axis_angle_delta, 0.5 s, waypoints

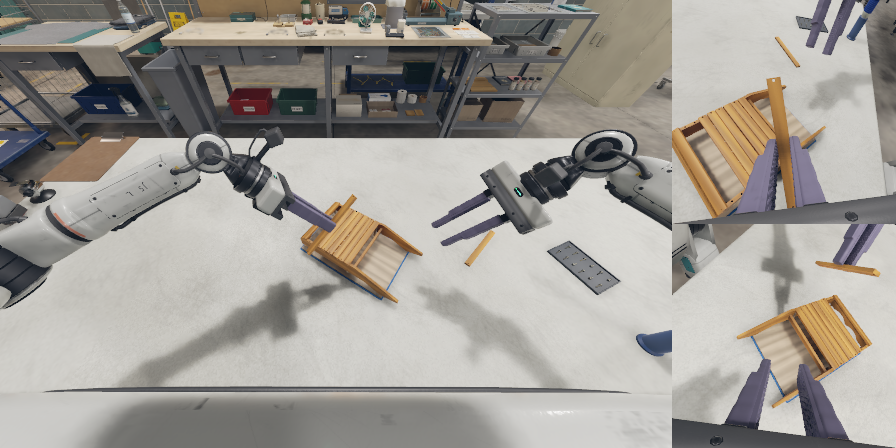R 437 -237 187, 0 64 -77, 93 28 23, 34. L 457 21 195, 0 -71 -71, -88 -33 33, 16. Base. Head 0 52. Camera 145 0 591, 62 0 -79, 0 -100 0

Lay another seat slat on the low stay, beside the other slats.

right position: 4.4 -12.4 -7.5; rotation: -0.88 -0.23 0.42 28.0
left position: 5.9 -0.2 -5.1; rotation: 0.85 0.26 0.46 33.7; gripper: 1.2
head: 0.1 0.1
